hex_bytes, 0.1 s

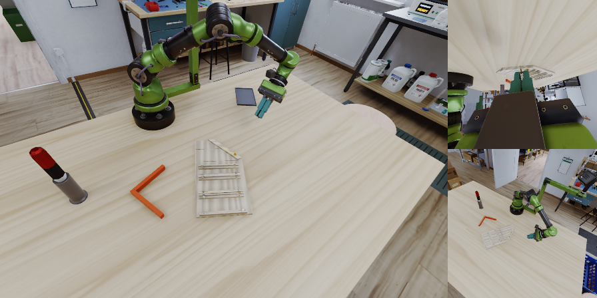R 177 486 628, -42 74 -53, 82 6 -57, 6. Camera 584, 6 74 67, 100 -8 0

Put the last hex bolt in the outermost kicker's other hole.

7468718C97AA7597E4FFF
